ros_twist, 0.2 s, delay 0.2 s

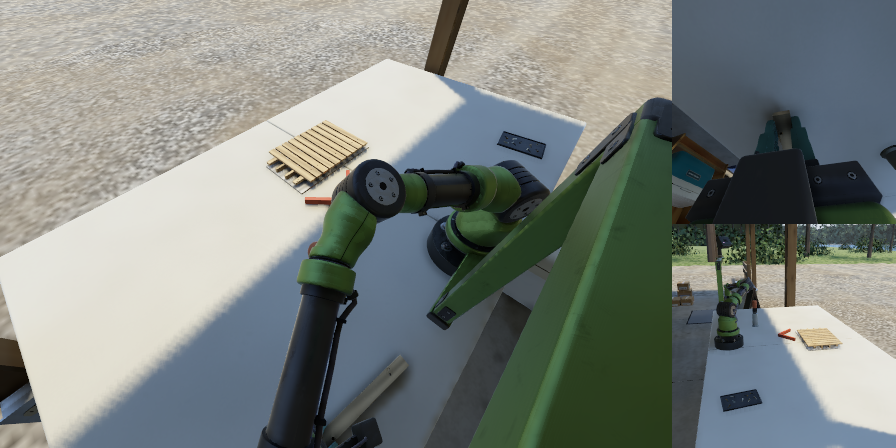R 10 497 791, -3 -20 -98, 98 -19 0, 22. Camera 29 445 1297, 40 -44 -80, -74 -67 0

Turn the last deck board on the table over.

twist: {linear: {x: 0.208, y: 0.016, z: 0.008}, angular: {x: -0.03, y: -0.02, z: -0.71}}
gripper: {position: 0.000}
